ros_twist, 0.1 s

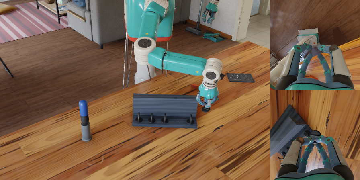R 197 -655 918, 8 27 -96, -8 -96 -28, 9, tips 0 -11 123, 11 0 122, 0 11 123, -12 0 123. L 469 320 940, -30 -4 -95, 77 58 -27, 26, tips 0 19 123, 19 0 123, 0 -20 123, -19 0 123. Base. Camera -208 -1741 1702, 7 84 -54, 100 -8 0

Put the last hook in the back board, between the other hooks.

right_twist: {linear: {x: -0.179, y: 0.042, z: -0.057}, angular: {x: 0.21, y: 0.44, z: -1.24}}
right_gripper: {position: 0.000}
right_thumb: {thumb_x: 0.000, thumb_y: 0.000, thumb_z: 0.000}
right_index: {index_x: 0.000, index_y: 0.000, index_z: 0.000}
right_middle: {middle_x: 0.000, middle_y: 0.000, middle_z: 0.000}
right_ring: {ring_x: 0.000, ring_y: 0.000, ring_z: 0.000}
left_twist: {linear: {x: 0.000, y: 0.000, z: 0.000}, angular: {x: 0.00, y: 0.00, z: 0.00}}
left_gripper: {position: 0.026}
left_thumb: {thumb_x: 0.000, thumb_y: 0.000, thumb_z: 0.000}
left_index: {index_x: 0.000, index_y: 0.000, index_z: 0.000}
left_middle: {middle_x: 0.000, middle_y: 0.000, middle_z: 0.000}
left_ring: {ring_x: 0.000, ring_y: 0.000, ring_z: 0.000}
cmd_vel: {linear: {x: 0.000, y: 0.000}, angular: {z: 0.00}}
